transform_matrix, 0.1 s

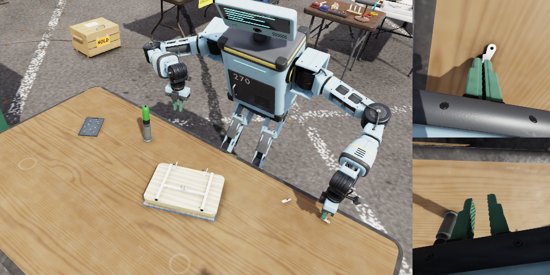R 374 -245 164, -2 1 -100, -26 97 2, 19. L 416 570 24, -1 0 -100, 99 11 -1, 2. Base. Camera 1386 560 1094, -65 -40 -65, -57 82 7
right matrix: -0.966 -0.257 -0.020 0.374 -0.257 0.966 0.013 -0.245 0.016 0.018 -1.000 0.164; gripper: 0.019
left matrix: -0.114 0.993 -0.006 0.416 0.993 0.114 -0.004 0.570 -0.003 -0.006 -1.000 0.024; gripper: 0.002
base: 0.000 0.000 0.000

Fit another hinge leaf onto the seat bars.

right matrix: -0.967 -0.246 -0.060 0.384 -0.249 0.967 0.048 -0.229 0.046 0.062 -0.997 0.166
left matrix: -0.083 0.997 -0.008 0.416 0.996 0.082 -0.034 0.555 -0.033 -0.011 -0.999 0.046; gripper: 0.000
